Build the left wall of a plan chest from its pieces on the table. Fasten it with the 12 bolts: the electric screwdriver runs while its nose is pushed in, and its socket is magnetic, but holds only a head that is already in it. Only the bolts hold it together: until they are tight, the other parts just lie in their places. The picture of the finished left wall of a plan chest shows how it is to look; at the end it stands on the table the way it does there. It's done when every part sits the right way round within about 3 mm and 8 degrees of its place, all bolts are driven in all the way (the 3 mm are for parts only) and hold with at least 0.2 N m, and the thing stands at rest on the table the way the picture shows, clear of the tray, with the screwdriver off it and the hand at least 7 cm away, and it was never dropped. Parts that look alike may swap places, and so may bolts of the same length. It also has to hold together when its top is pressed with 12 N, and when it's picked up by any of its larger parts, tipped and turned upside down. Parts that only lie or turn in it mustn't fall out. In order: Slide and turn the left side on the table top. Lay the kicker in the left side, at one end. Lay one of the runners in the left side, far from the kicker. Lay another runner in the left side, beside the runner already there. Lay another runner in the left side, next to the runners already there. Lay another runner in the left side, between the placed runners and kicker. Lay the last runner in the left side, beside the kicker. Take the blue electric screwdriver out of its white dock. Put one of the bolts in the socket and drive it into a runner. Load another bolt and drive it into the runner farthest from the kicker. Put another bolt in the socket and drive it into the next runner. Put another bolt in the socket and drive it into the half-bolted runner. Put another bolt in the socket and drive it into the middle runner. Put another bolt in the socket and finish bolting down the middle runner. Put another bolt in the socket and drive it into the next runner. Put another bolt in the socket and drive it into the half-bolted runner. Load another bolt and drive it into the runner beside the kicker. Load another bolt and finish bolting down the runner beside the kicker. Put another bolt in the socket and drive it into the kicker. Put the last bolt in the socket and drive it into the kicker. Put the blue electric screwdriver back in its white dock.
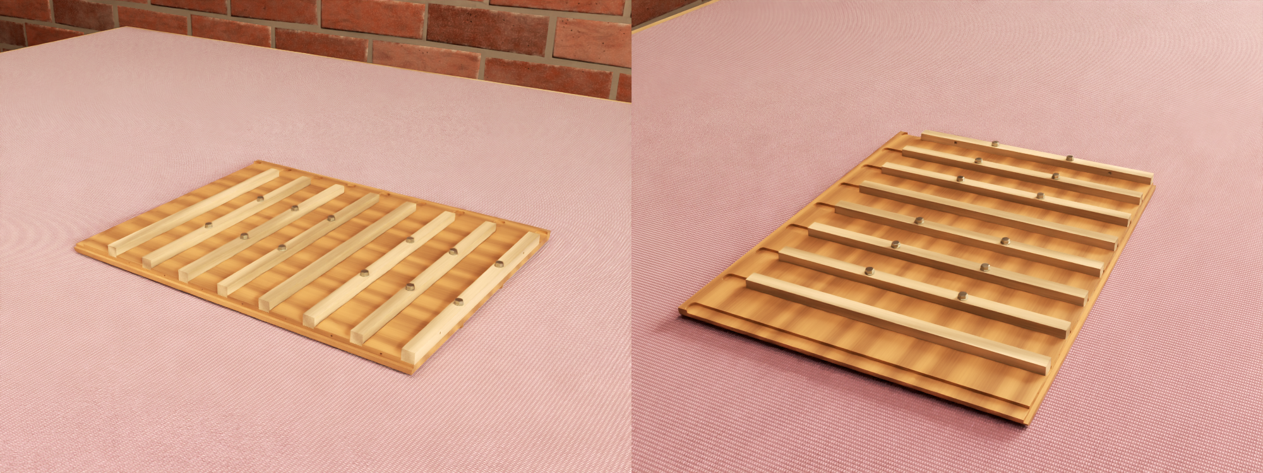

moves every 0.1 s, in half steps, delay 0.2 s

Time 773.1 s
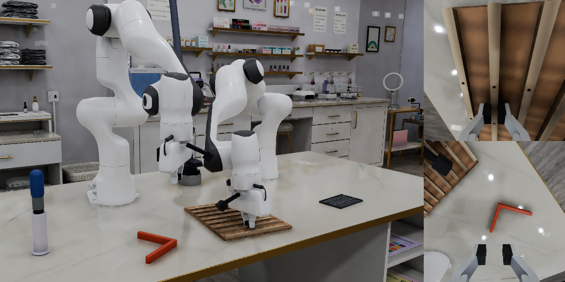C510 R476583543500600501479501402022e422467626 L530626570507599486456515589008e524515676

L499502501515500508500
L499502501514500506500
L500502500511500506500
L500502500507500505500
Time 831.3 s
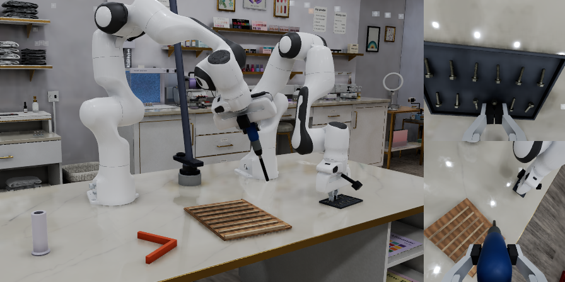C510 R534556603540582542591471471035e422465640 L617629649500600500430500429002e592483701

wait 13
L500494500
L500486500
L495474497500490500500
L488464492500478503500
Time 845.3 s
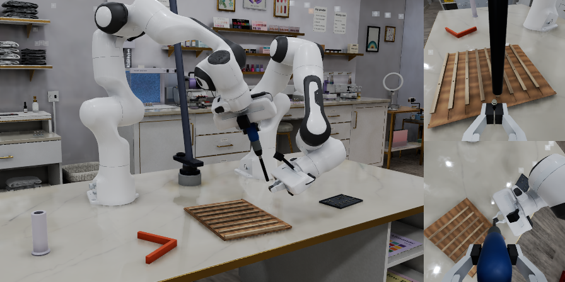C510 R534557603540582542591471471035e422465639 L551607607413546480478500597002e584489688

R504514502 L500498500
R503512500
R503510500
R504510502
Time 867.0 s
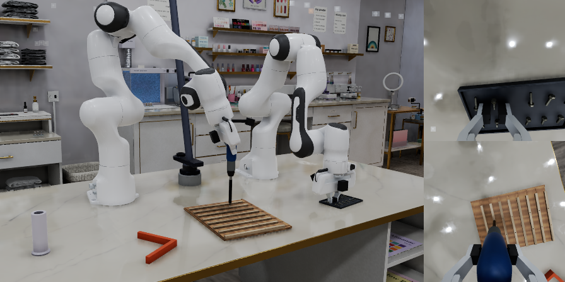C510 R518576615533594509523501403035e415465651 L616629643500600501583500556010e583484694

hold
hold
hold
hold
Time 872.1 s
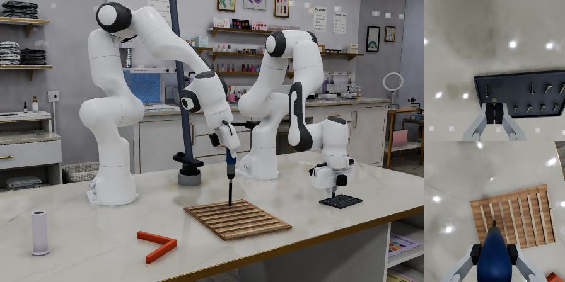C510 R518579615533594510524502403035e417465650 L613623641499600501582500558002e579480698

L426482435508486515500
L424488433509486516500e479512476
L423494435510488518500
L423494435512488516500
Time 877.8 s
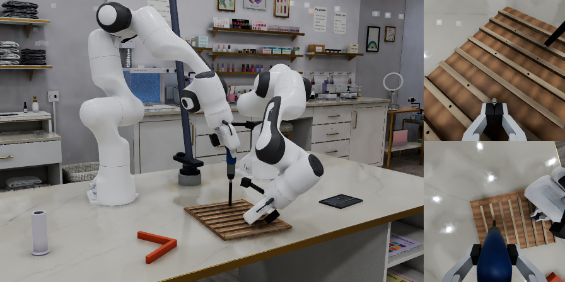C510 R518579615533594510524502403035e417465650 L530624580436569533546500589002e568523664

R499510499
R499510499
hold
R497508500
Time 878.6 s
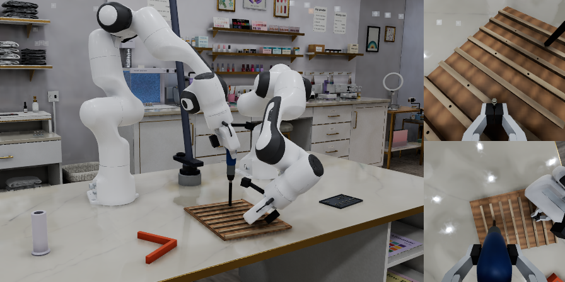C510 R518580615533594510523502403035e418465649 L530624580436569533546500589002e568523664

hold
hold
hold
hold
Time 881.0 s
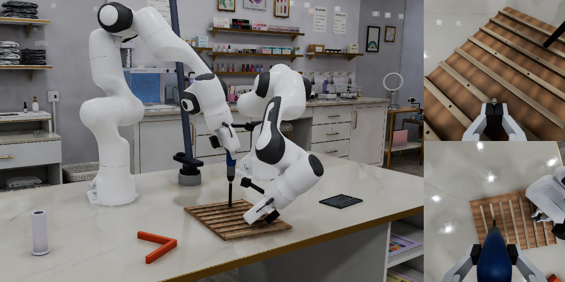C510 R518581615533594510524502403035e418465649 L530624580436569533546500589002e568523664

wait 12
R500506500
R499502499
R499498499
R499492499
R500488500
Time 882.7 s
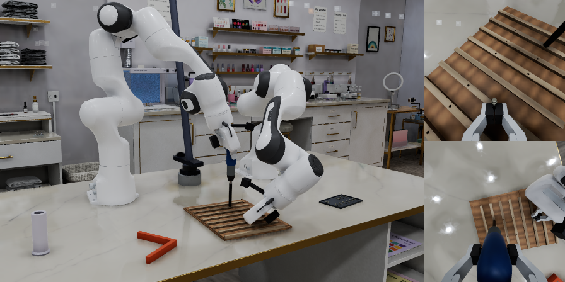C510 R518580615533594510523502403035e418465649 L530624580436569533546500589002e568523664

R500478500
R500472500 L500508503
R500476500 L500506503
R501484499500498500500 L501500501
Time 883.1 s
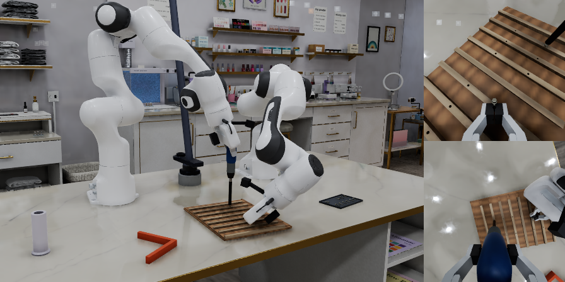C510 R518577615533594509523501403035e416465650 L530624580436569533546500589002e568523664

L504488499
R499496499 L512476495
R500490497500498500500 L523462490
R503482497499494499500 L534460493500496500500
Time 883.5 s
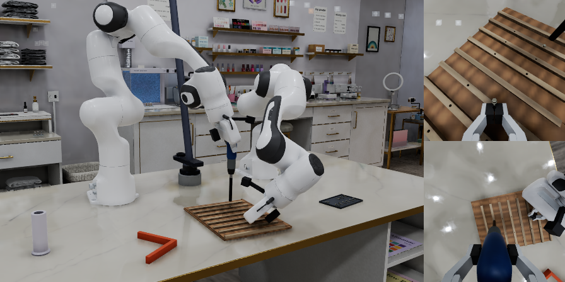C510 R518575615533594509524501403035e414465652 L530623581436569533546499589002e568522664

R507470493497486497500 L539462508503486500500
R510464491495474497500 L540470526506476500500
R519460483493458493500 L538478549507464505500
R523462477493448490500 L536482567504456510500
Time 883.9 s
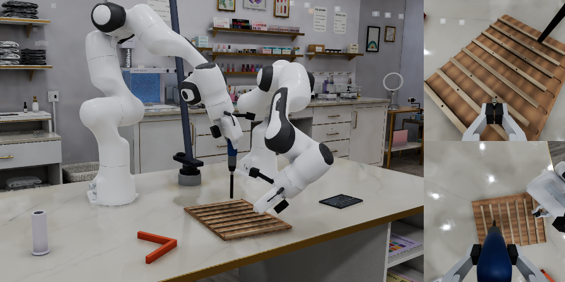C510 R519572614534594510529500404035e412465653 L536615580435569531542499591002e570517666

R524460473495442486500 L537484577501450516500
R526458472495440483500 L537482574499450520500
R527456473498440480500 L534482571499452525500
R528456475500440479500 L530484564497456530500
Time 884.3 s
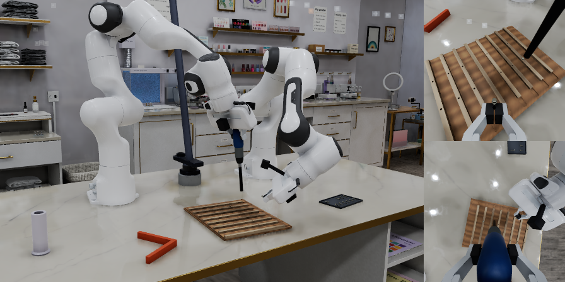C510 R524562609536591520565490425035e412465650 L545611594422563506507499600002e576500677

R528458475500442476500 L521488548496468525500
R524468479500450476500 L514492531498482518500
R519488485501466480500 L504494513500494508500
R516508494501482489500
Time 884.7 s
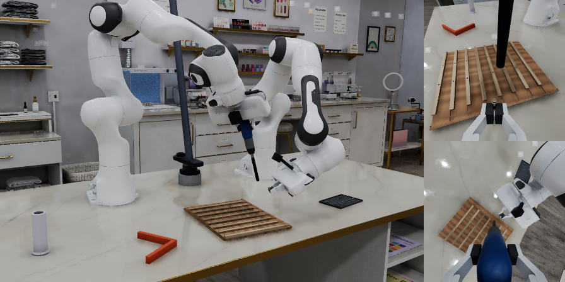C510 R530554604539585535588477459035e416465644 L550608606414548481479501598002e583490687

R511522498502492496500 L499500499
R508518500 L500500500500500500500
L500500500
hold
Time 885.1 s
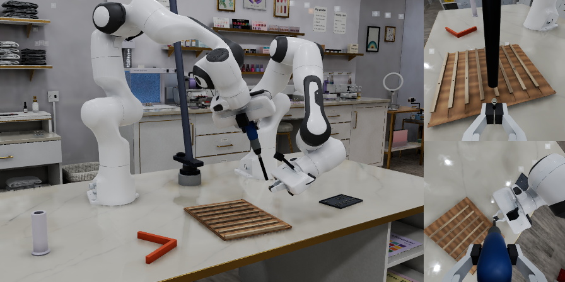C510 R533556602540582541591470471035e420465640 L551608607413546480477500597002e583489688

hold
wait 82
R501502501
R505508503
R507514505
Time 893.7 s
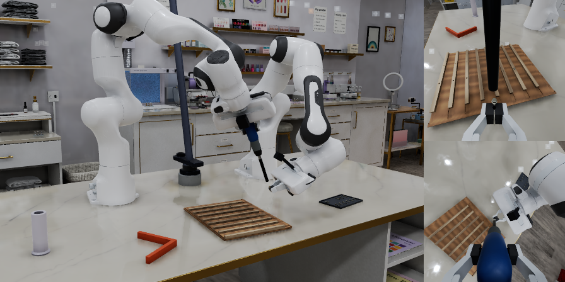C510 R533557603540582541591470470035e421465639 L551607607413546480477500597002e583489688

R508516503
R507514502
R506512500
R506510500
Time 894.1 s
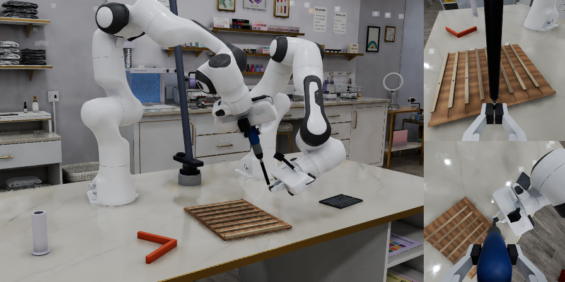C510 R534559603540582541591471470035e423466638 L551607607413546480477500597002e583489688

R504510502
R504512502
R504512502
R504510502
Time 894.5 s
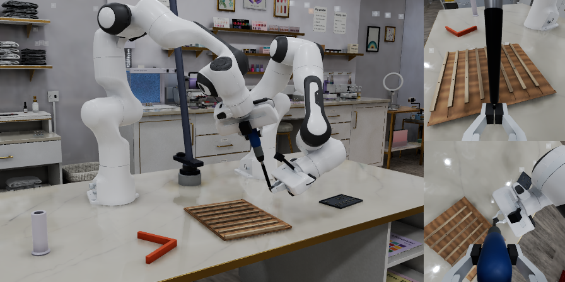C510 R535562603540582541591471470035e424466637 L551608607414546480477500597002e584489688

hold
R501504501
R497496500
R494492500
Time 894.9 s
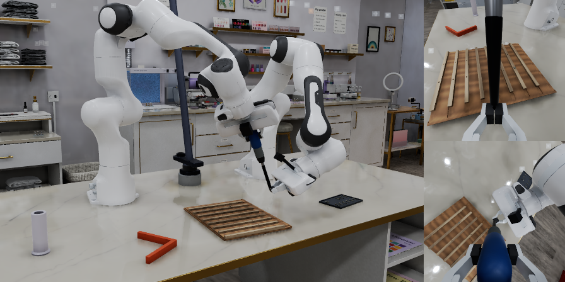C510 R536563604540582541591471471035e425466637 L551608607414546480477500597002e584489688

hold
hold
hold
hold
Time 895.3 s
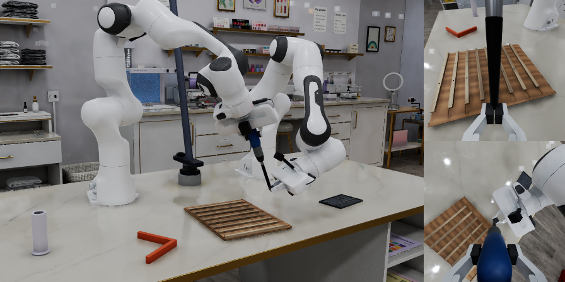C510 R535562604540582541591470470035e424466637 L551607607413546480477500597002e583489688

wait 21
L500500500500500500518
hold
hold
hold
hold
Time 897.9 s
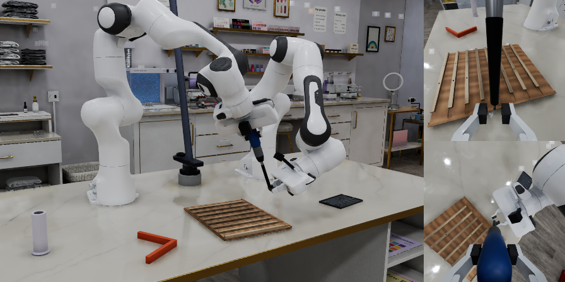C510 R535562604540582541591471470035e424466637 L551607607414546480477500597020e583489688

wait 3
L503498500
R496498498 L510494502
R487498498 L520490504
R470500497498500504500 L538486509499502496500
R453504499497498511500 L554486519495504488496
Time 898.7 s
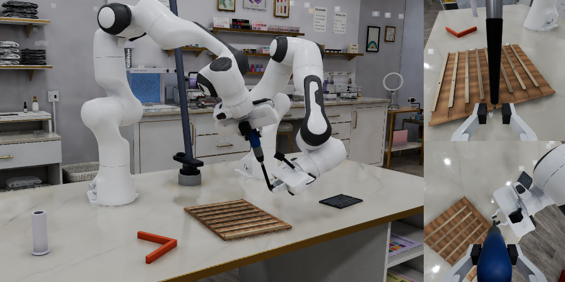C510 R535562604540582541591471471035e424466637 L551607607413546480477500597020e584489689

R433508506494498524500 L568494531490510474500
R414514512493498531500 L574508544487516461495
R404516516491500532500 L578514548484522452500
R406520517493500531500 L581520551483526448500
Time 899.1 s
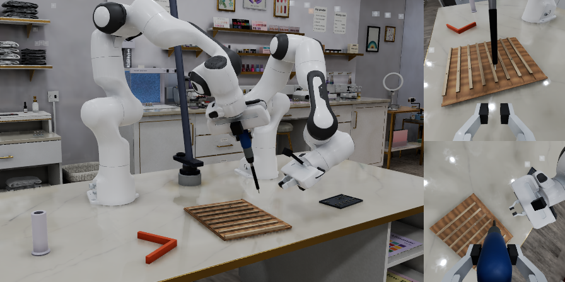C510 R526563604532586539593478472035e419465640 L562605611417553481481506598016e584485693

R418522517496500525500 L581522551485530447500
R438524512496500517500 L582524553489532448500
R464526505498500510500 L584524551491532451500
R484526503 L583522554491534454500
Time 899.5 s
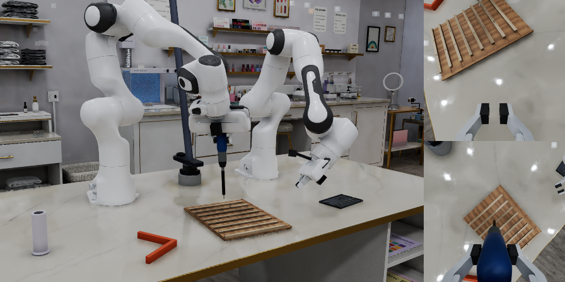C510 R507567607513593535596497472035e410465647 L579609621437576486503521598014e580479699

R496522501 L583520554493536456500
R500512500 L582516553495536459500
R501504499 L579514553498536462500
L578514554499536463500
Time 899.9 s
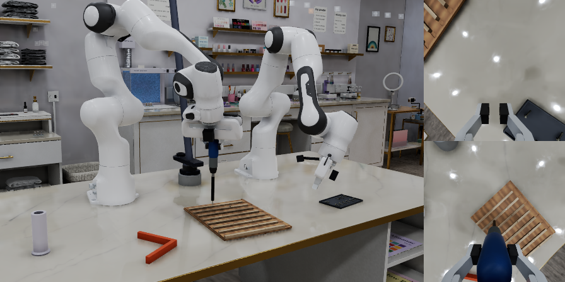C510 R502572608509594534596500472035e410465647 L597613632462592492534522591014e579477703

L579514553500538467500
L579516550502538472500
L575520548501536475500
L565524546501532480500
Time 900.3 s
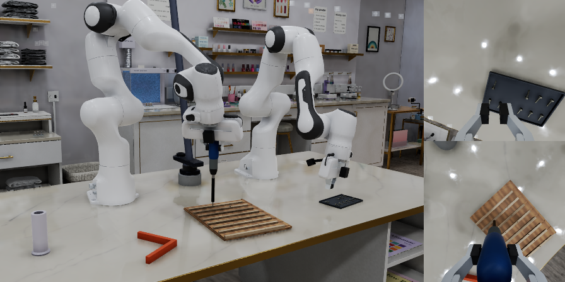C510 R502573608509594534596500472035e411465647 L613616643485599497562511578014e580476705

L549530534502524487500
L533532522502514493500
L514526509
L505516503499502499500
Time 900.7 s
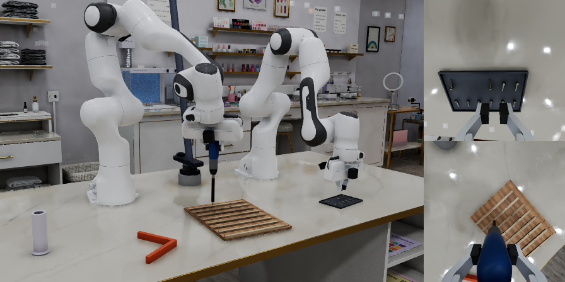C510 R502573608509594534596500472035e411465647 L627620652498600500579501562014e584478703

hold
L500502500
hold
hold
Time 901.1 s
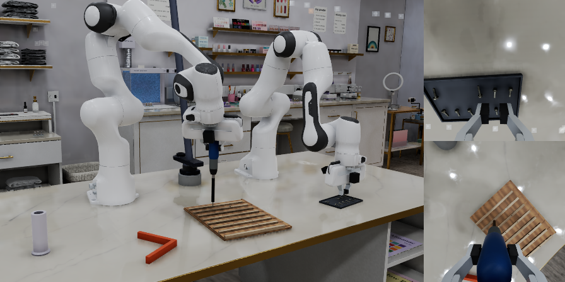C510 R502573608509594534596500472035e411465647 L629624653499600500581500559014e587481701

hold
hold
hold
hold
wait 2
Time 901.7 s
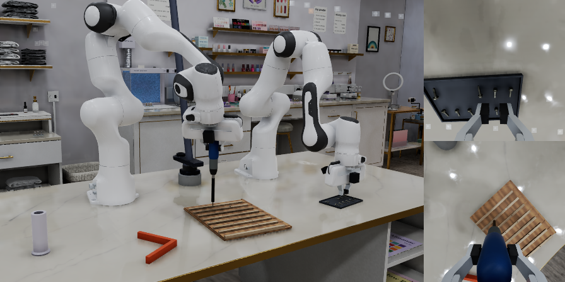C510 R502573608509594534596500472035e411465647 L629624653500600500581500559014e587480701

hold
hold
hold
hold
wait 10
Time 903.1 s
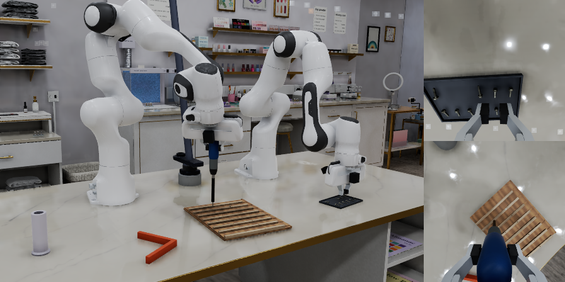C510 R502573608509594534596500472035e411465647 L629624653500600500581500559014e587480701

hold
hold
hold
hold
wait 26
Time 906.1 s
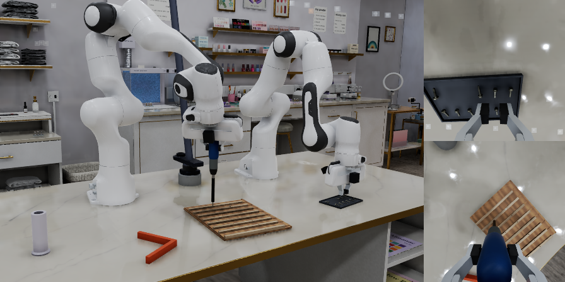C510 R502573608509594534596500472035e411465647 L629624653500600500581500559014e587480701

hold
hold
hold
hold
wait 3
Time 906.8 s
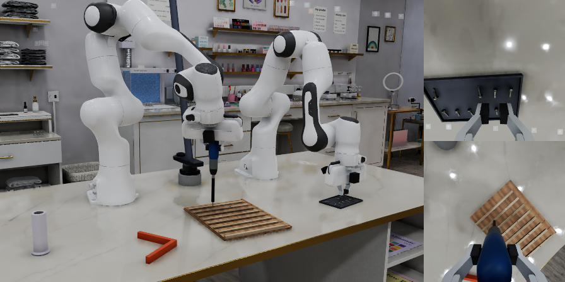C510 R502573608509594534596500472035e411465647 L629624653500600500581500559014e587480701

hold
hold
hold
hold
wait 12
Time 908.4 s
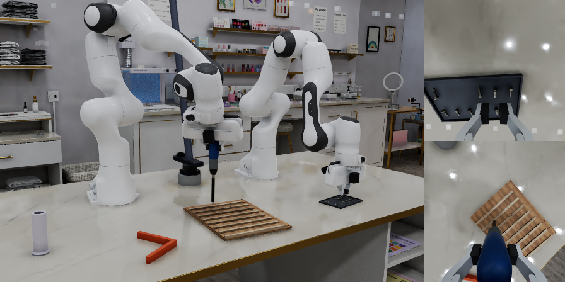C510 R502573608509594534596500472035e411465647 L629624653500600500581500559014e587480701

hold
hold
hold
hold
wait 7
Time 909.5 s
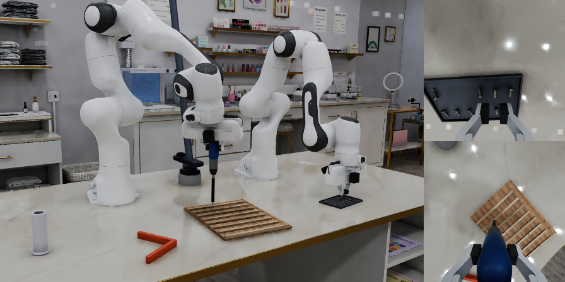C510 R502573608509594534596500472035e411465647 L629624653500600500581500559014e587480701

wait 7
L500500500500500500496
R500500500 L500502500500502500500
R499502501 L500506500501504499500
R499506501 L500510503501506499500
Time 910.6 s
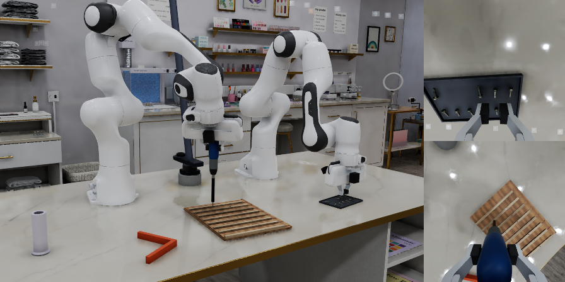C510 R502573608509594534596500472035e411465647 L629624653500600500581500559013e587480701

R497508500 L498512504500508500500
R497508500 L500512503
R499504501 L500510500
R499502501 L500506497500500500500
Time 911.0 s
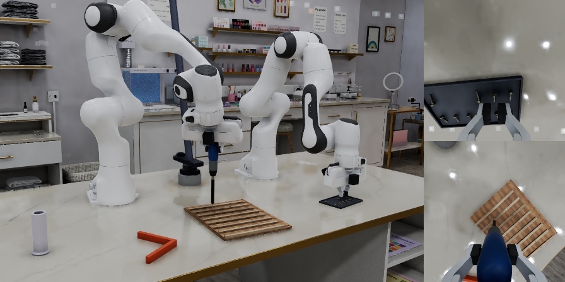C510 R502575608509594534596500472035e411465646 L629626654500600501583500555009e587481700

L500506500
L500506500
L500506500
L500504500
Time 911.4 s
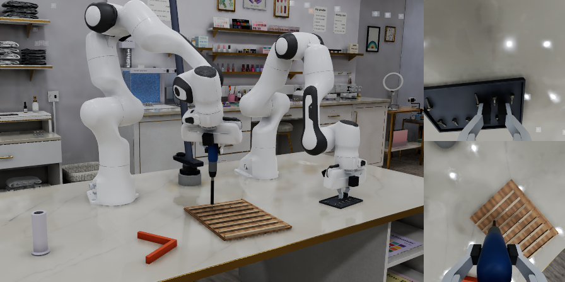C510 R502575608509594534596500472035e412465646 L629627653500600501584500555009e588483699

hold
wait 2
L500502500
hold
L500504500
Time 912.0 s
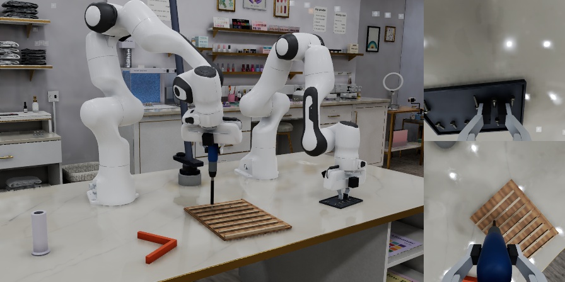C510 R502575608509594534596500472035e412465646 L629628654500600501584500555009e589483698

hold
hold
hold
hold
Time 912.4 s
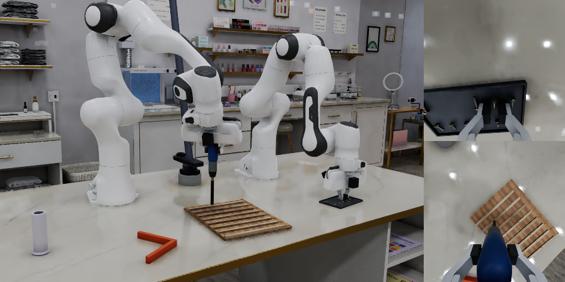C510 R502575608509594534596500472035e412465646 L629629654500600500584500555009e589483698

hold
hold
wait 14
R501498499
hold
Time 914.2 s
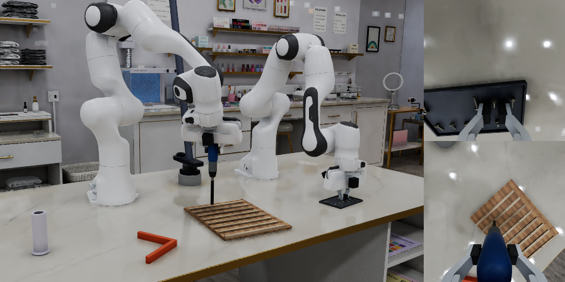C510 R502575608509594534596500472035e412465646 L629629654500600500584500555009e589483698

R501498499
hold
hold
hold
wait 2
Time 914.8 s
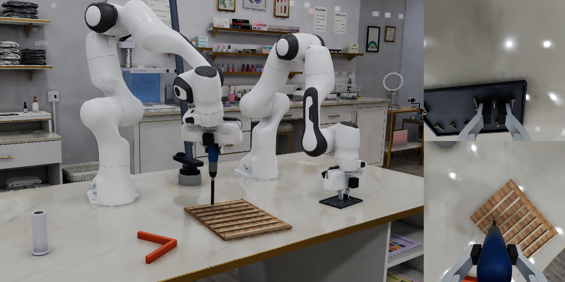C510 R502575608509594534596500472035e412465646 L629629654500600500584500555009e589483698

hold
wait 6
R500500500
hold
R500502500
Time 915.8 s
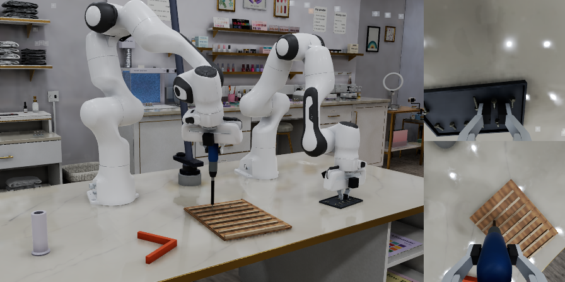C510 R502575608509594534596500472035e412465646 L629629654500600500584500555009e589483698

hold
hold
R500500500
hold
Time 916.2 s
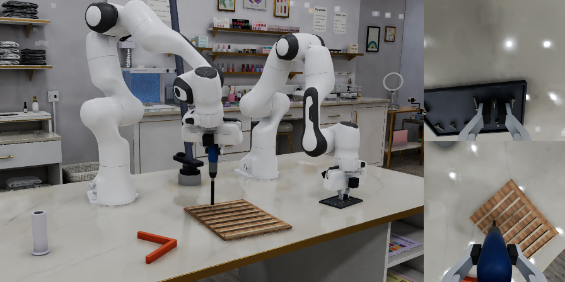C510 R502576608509594534596501472035e412465646 L629629654500600500584500555009e589483698

R500502500
R500502500
hold
hold
hold
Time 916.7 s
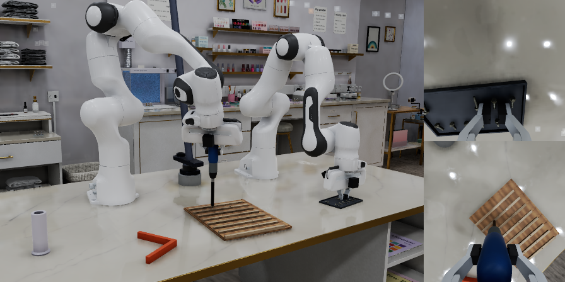C510 R502576608509594534596501472035e412465646 L629629654500600500584500555009e589483698

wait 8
R500500500 L500502500500500500497
R500502500
R500506500
R501508499
R501510499 L500502500500500500497
R500512500
